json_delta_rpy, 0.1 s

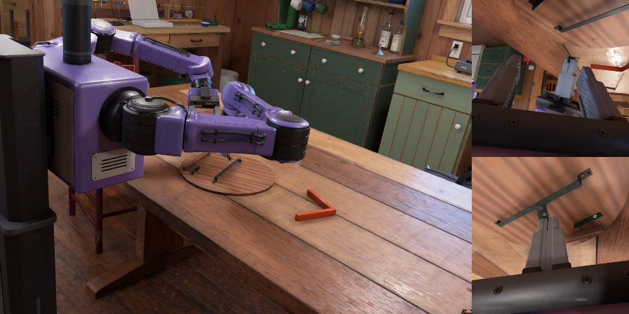R 493 -71 100, 19 30 -93, -98 8 -17, 0. L 501 33 148, -36 -63 -69, 87 -50 0, 69. Base. Camera -475 -987 639, 69 62 -38, 70 -71 12

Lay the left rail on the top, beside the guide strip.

{"right": {"position": {"x": 1.8, "y": -7.0, "z": -2.7}, "rotation": {"roll": -0.8, "pitch": 2.5, "yaw": -6.8}}, "left": {"grip": 0.74}}
